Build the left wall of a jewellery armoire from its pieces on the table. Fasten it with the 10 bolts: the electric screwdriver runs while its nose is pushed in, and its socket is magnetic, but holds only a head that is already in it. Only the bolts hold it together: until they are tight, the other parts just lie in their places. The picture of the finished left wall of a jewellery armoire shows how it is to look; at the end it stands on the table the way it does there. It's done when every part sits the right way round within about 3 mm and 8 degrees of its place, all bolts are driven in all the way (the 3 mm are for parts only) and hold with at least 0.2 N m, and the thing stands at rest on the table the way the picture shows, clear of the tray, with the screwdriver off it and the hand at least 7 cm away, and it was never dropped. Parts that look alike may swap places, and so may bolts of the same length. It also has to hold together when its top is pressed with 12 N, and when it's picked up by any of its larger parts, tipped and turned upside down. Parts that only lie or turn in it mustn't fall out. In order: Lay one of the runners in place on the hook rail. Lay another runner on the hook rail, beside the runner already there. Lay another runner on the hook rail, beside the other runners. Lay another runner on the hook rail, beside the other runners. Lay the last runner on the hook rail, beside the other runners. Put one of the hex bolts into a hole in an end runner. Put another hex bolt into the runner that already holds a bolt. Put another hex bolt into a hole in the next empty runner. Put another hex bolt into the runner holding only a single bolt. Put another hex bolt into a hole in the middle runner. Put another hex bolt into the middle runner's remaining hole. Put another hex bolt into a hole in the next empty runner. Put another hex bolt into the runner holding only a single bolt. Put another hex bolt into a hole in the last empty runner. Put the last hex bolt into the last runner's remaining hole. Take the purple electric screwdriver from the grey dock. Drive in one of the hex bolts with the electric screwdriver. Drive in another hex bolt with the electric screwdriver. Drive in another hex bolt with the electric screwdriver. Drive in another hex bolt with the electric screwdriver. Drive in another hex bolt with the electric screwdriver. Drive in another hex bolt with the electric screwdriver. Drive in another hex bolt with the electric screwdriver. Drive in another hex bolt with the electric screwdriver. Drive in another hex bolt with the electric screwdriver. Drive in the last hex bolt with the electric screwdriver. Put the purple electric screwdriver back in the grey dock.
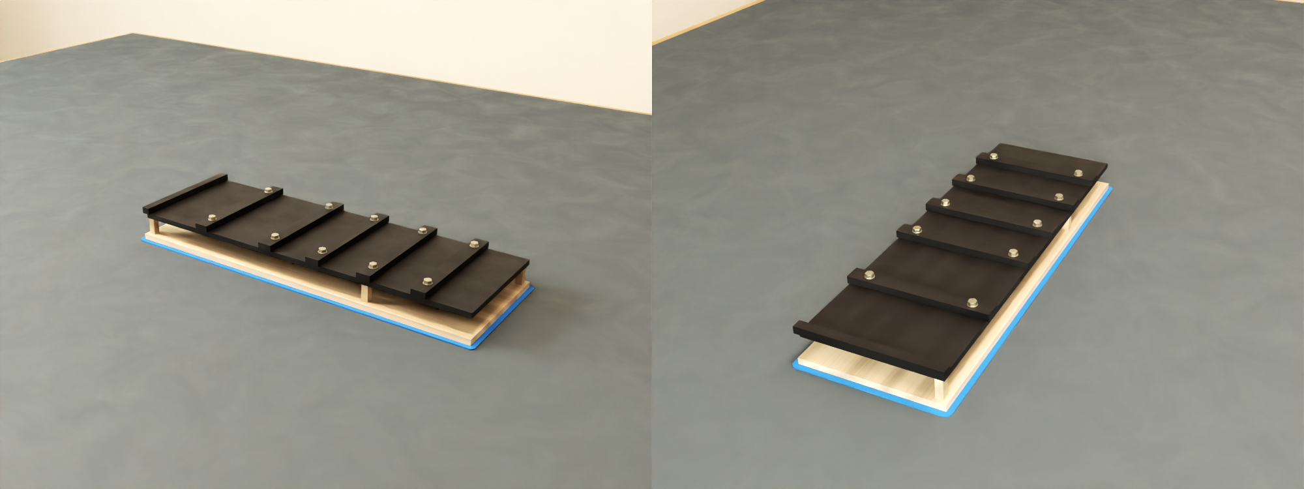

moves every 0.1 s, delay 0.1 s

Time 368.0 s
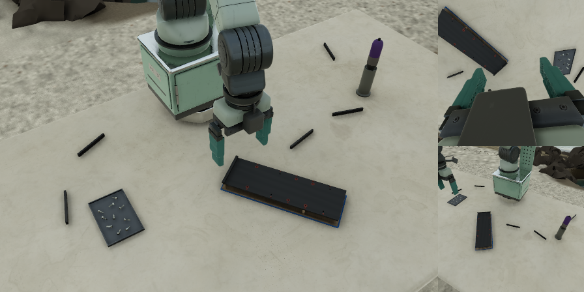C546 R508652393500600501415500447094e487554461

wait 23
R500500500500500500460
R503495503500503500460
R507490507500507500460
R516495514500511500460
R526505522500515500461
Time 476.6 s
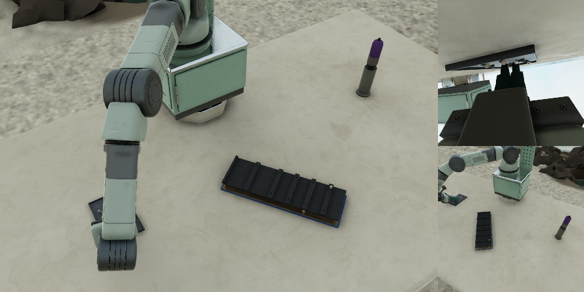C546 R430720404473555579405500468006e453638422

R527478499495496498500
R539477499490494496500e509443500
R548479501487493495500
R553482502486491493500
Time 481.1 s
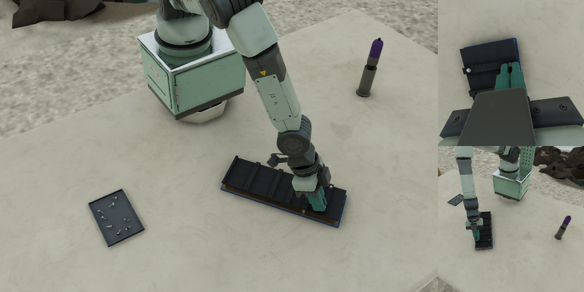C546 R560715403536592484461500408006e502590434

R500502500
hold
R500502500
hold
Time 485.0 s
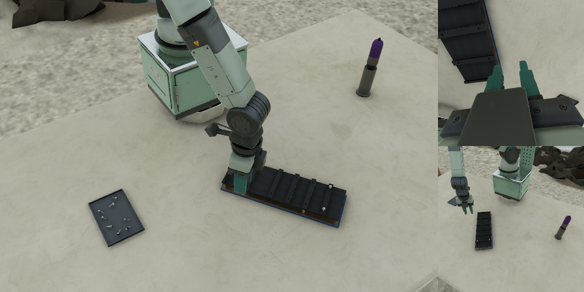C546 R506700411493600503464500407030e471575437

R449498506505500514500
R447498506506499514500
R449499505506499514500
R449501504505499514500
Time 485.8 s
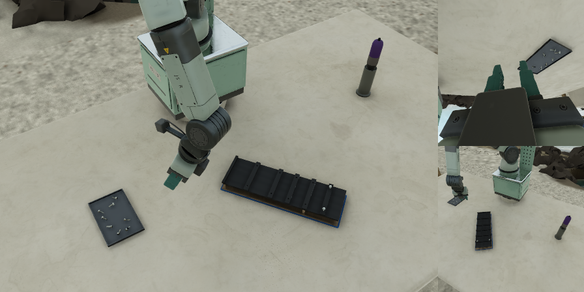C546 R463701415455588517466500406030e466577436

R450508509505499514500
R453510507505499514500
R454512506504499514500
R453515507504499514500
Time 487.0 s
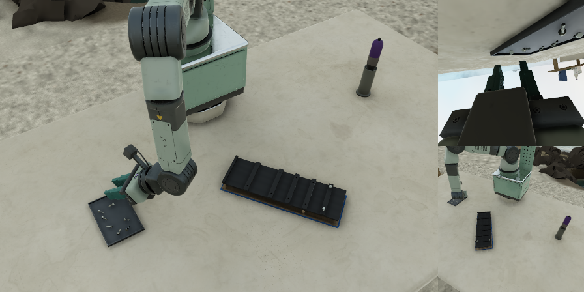C546 R427716420421555526469500405030e469604423

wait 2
R500500499500500500480
R500502498
R500504498
R500505498500499500500
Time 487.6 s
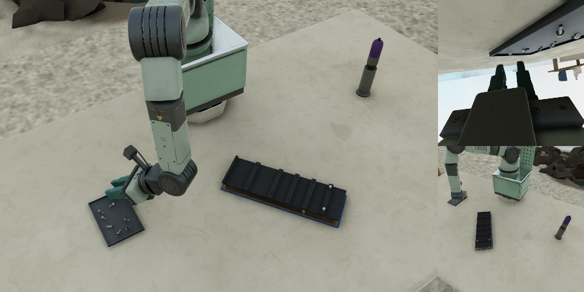C546 R427717419421555526469500405010e469605423

R500506498
R500506498
R500505498
R500504499
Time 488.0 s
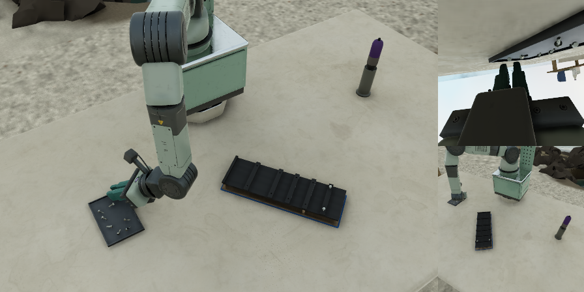C546 R427719418421555525470500405010e470607422

R500503500
R500503500
R500503500
R499503501
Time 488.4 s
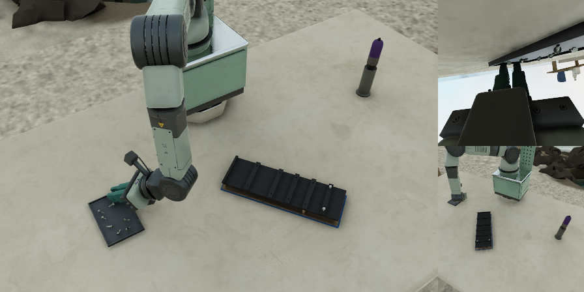C546 R427720418421555525470500405010e470608422

hold
R500501500
R500501500500500500490
hold
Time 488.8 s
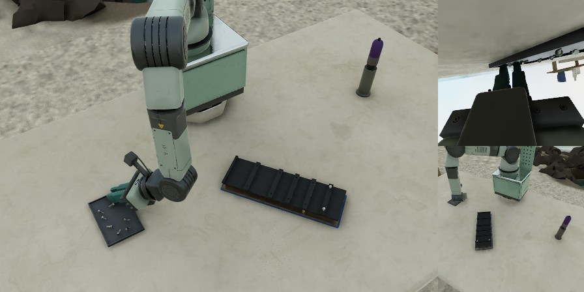C546 R427721418421555525470500405010e470609422

hold
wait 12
R501500500
R504494500
R508486501500500499500
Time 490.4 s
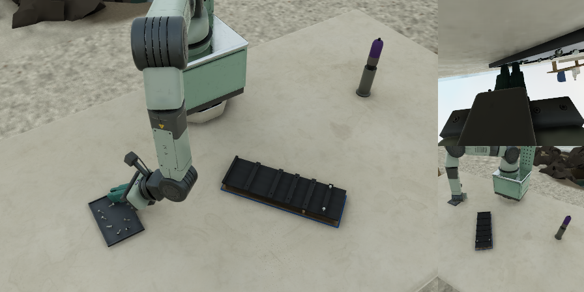C546 R427721419420555525470500405006e470609422

R519479501499499497500
R530477502498499494500e504468510
R541478502497499490500
R549481501496498486500
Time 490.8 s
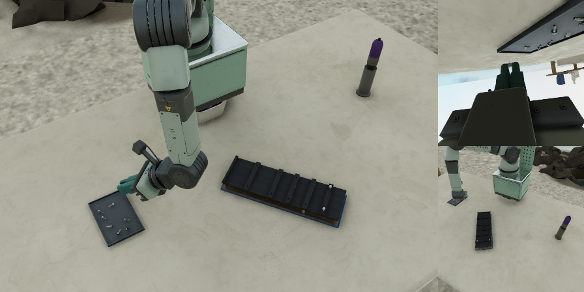C546 R437712419424561523471500404006e472600425

R552487501496498485500
R553490503496498485500
R554492502496498485500
R552492501496498485500e500481511
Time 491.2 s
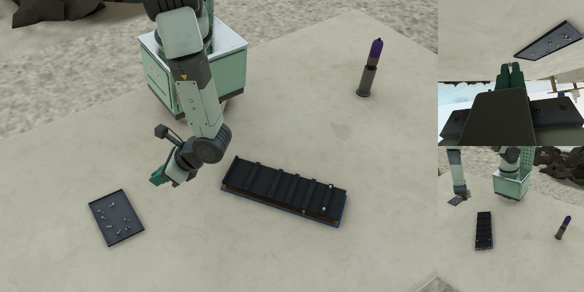C546 R459706420438577516474500403006e475586431

R553493501497498484500
R553494502497497484500
R553495504497497485500
R554495504496498484500
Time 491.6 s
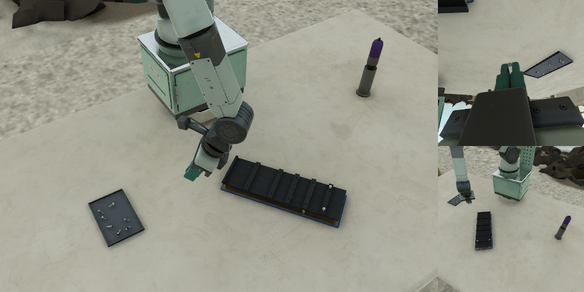C546 R484703421458590509479500402006e477577436

R553495504497498484500
R551495505497498484500e501493505
R552496504497498484500
R554498503497498484500
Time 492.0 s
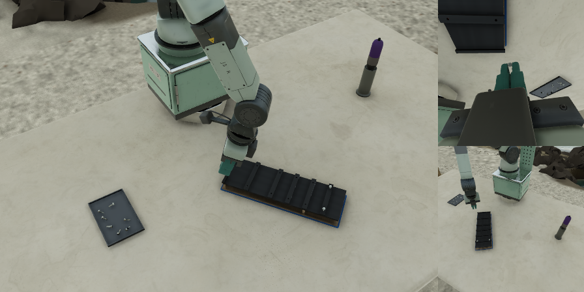C546 R506701423480598504481500402006e479574438

R555499501497497484500
R557500500497497484500
R556501501498498484500e509507496
R554503503498498484500
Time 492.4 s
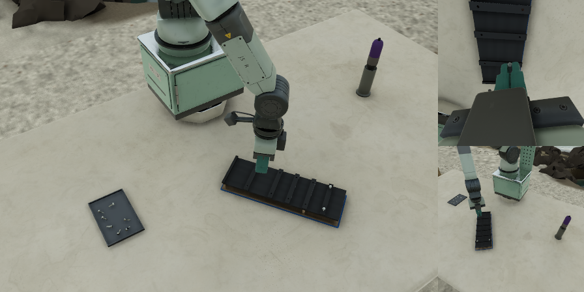C546 R527701423499600500485500401006e482575438

R552505504498497484500
R549507504498497484500
R542509502498498484500
R535511500498498485500
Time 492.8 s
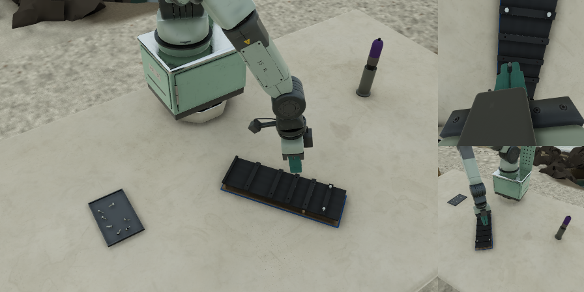C546 R550704425525597498489500401006e491579437

R525513499498498487500
R514512499498499490500
R506507499499499494500
hold
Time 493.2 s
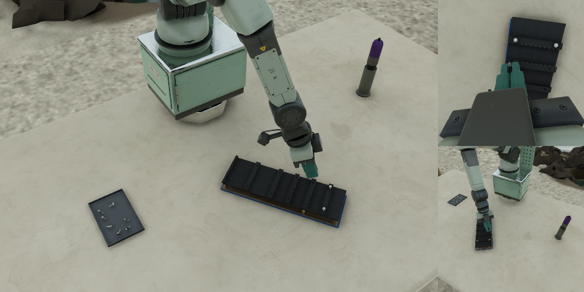C546 R558708425539592496491500400006e499581438

hold
R499501500500500500500
hold
hold
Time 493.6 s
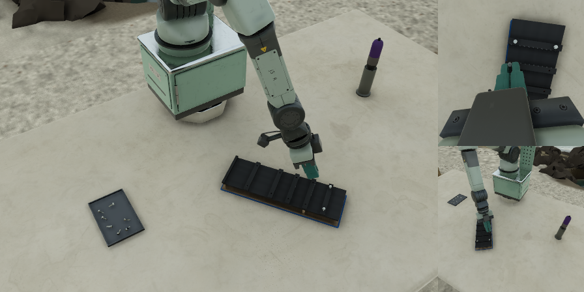C546 R558709425540592496491500400006e501581439

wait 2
R499503500
R497506499
R497508499
R498509499e513504503
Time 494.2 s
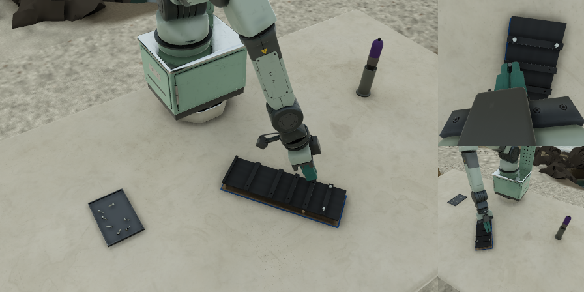C546 R557710424540592496491500400006e502582439

R498509499
R499507500
R499506500
R500505500
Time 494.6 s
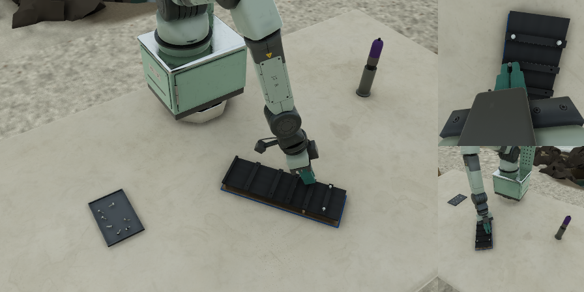C546 R556714424539592496491500400006e507584440

R499504500
R499503501
R499502501
R500502500
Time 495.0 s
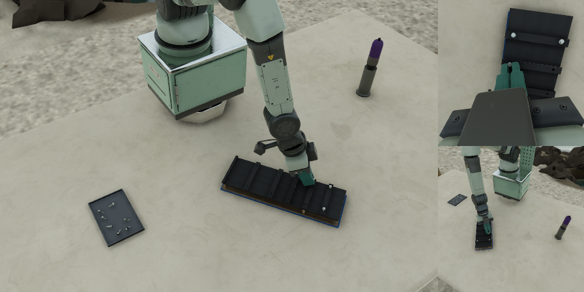C546 R556715425540592496491500400006e508585440

R501502500
R501502500
R501503500
R501504501
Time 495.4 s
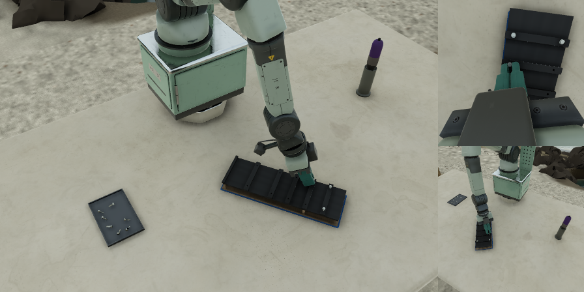C546 R556716425540592496491500400006e509585440

hold
hold
hold
hold
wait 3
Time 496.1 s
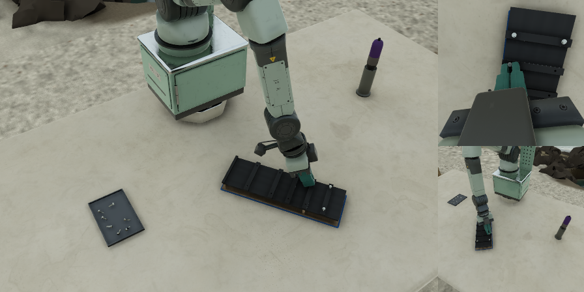C546 R556717425539592496491500400006e510585440

hold
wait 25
R500500500500500500514
R500500500500500500508
hold
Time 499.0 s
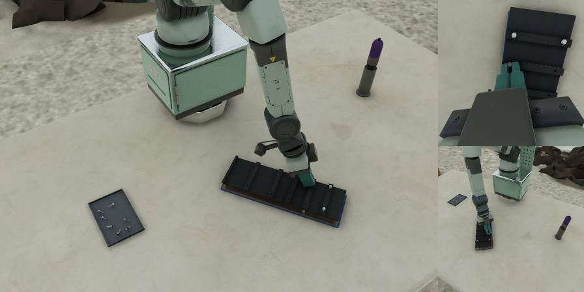C546 R556717425539592496491500400006e510585440

hold
hold
hold
hold
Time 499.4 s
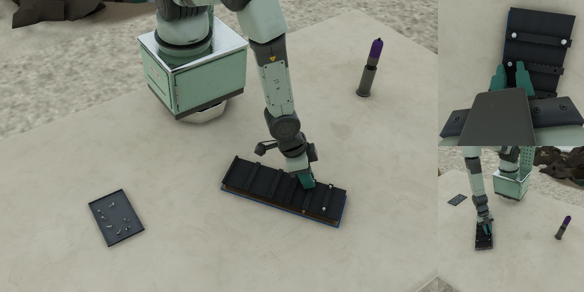C546 R556716425539592496491500400014e510585440

hold
hold
R500498500
R499494499
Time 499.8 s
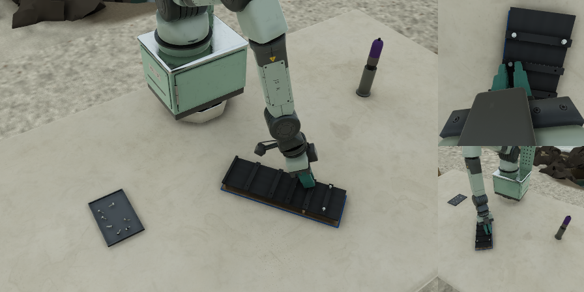C546 R556716425539592496491500400014e510585440

R497488498
R491484498500500501516
R479481496501500503500
R467480492501500507500e428497480
